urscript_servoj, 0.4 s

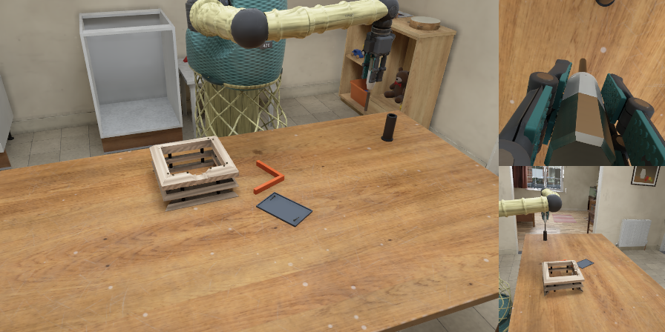R joints 98 10 92 99 -81 -92 4, 622 204 282, -2 0 -100, 100 -8 -2, 31. Torso joints 630. Base. Camera 1705 -862 816, -74 39 -54, 46 89 1
servoj([1.7089, 0.1728, 1.6067, 1.7252, -1.4071, -1.6046, 0.0640])
rq_move(184)
set_torso([0.630])
set_base([0.000, 0.000, 0.0000])

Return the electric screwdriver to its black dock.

servoj([1.7129, 0.0080, 1.6046, 1.5375, -1.4174, -1.6074, -0.0531])
rq_move(255)
set_torso([0.629])
